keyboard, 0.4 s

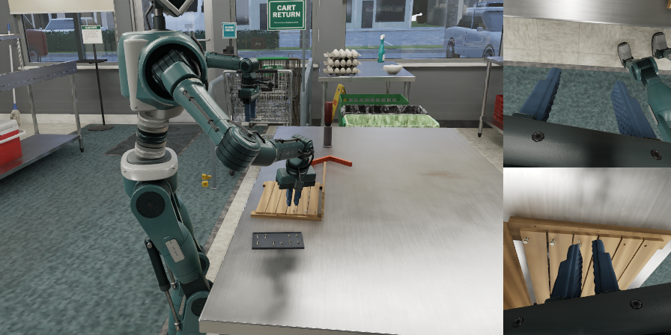R 115 561 1340, -7 94 33, -98 0 -21, 13. L -14 401 1858, 0 100 -1, -31 -1 -95, 56. Base. Camera 631, -1 32 95, 100 2 0

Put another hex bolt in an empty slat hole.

R> a7 s27 i14 e8 j2
